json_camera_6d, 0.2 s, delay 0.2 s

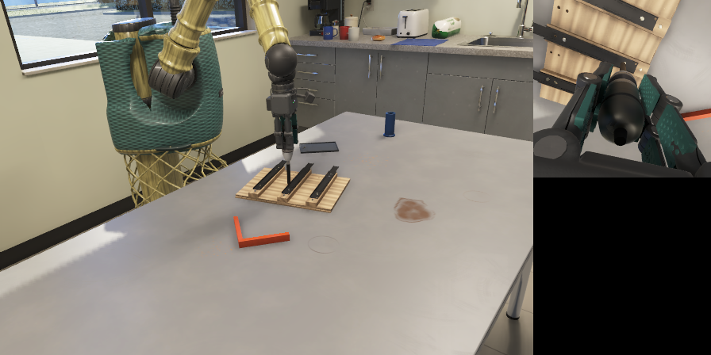R 60 -109 1241, 9 89 44, -34 44 -83, 33. Base. Camera 1374, -6 -91 -42
{"arm": {"position": [0.060, -0.109, 1.241], "rotation": [0.937, 0.073, -0.342, -0.338, 0.441, -0.831], "gripper": 0.033}, "base": [0.000, 0.000, 0.000]}

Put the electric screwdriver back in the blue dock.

{"arm": {"position": [0.086, -0.159, 1.255], "rotation": [0.997, -0.067, -0.048, -0.013, 0.448, -0.894], "gripper": 0.023}, "base": [0.000, 0.000, 0.000]}
